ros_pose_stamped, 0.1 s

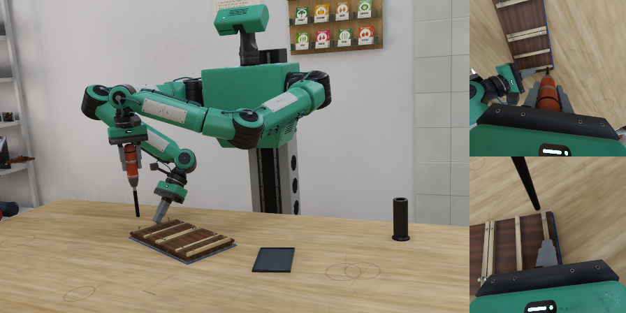R 530 -152 40, 56 -26 -79, -41 -91 1, 0. L 598 -175 230, -1 0 -100, 70 -71 -1, 34. Base. Camera 1798 759 528, -88 -43 -19, -42 90 -8
right_pose: {position: {x: 0.5301, y: -0.1519, z: 0.0401}, orientation: {x: 0.925, y: -0.198, z: 0.317, w: 0.071}}
right_gripper: {position: 0.0000}
left_pose: {position: {x: 0.5980, y: -0.1752, z: 0.2304}, orientation: {x: -0.925, y: -0.380, z: 0.004, w: 0.002}}
left_gripper: {position: 0.0340}
base: {forward: 0.0000, left: 0.0000, turn_left: 0.000}

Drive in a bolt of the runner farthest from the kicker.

right_pose: {position: {x: 0.5304, y: -0.1521, z: 0.0383}, orientation: {x: 0.925, y: -0.198, z: 0.315, w: 0.071}}
left_pose: {position: {x: 0.5979, y: -0.1752, z: 0.2315}, orientation: {x: -0.925, y: -0.380, z: 0.004, w: 0.002}}
left_gripper: {position: 0.0002}
base: {forward: 0.0000, left: 0.0001, turn_left: 0.000}
